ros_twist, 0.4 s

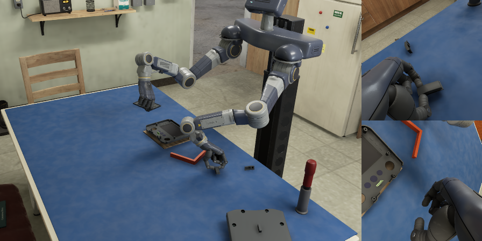R 645 -140 938, 28 -25 -93, -5 96 -28, 12, tips 17 27 106, 17 66 108, 6 44 74, -10 40 66, -21 39 59. L 488 270 772, 11 34 -93, 94 -35 -2, 5, tips 18 -32 107, 19 -59 108, 7 -45 63, -10 -43 56, -22 -42 51. Base. Camera 1356 1382 1728, -46 -76 -45, -86 51 2

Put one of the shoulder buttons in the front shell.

right_twist: {linear: {x: -0.022, y: 0.039, z: -0.008}, angular: {x: 0.12, y: 0.07, z: 0.07}}
right_gripper: {position: 0.009}
right_thumb: {thumb_x: 0.000, thumb_y: 0.004, thumb_z: -0.001}
right_index: {index_x: 0.000, index_y: -0.005, index_z: -0.002}
right_middle: {middle_x: 0.002, middle_y: 0.000, middle_z: -0.011}
right_ring: {ring_x: 0.000, ring_y: 0.000, ring_z: -0.007}
right_little: {little_x: 0.001, little_y: 0.000, little_z: -0.008}
left_twist: {linear: {x: 0.002, y: -0.031, z: 0.052}, angular: {x: -0.40, y: -0.21, z: -0.13}}
left_gripper: {position: 0.000}
left_thumb: {thumb_x: 0.000, thumb_y: 0.000, thumb_z: 0.000}
left_index: {index_x: 0.000, index_y: 0.000, index_z: 0.000}
left_middle: {middle_x: 0.000, middle_y: 0.000, middle_z: 0.000}
left_ring: {ring_x: 0.000, ring_y: 0.000, ring_z: 0.000}
left_little: {little_x: 0.000, little_y: 0.000, little_z: 0.000}
cmd_vel: {linear: {x: 0.000, y: 0.000}, angular: {z: 0.000}}
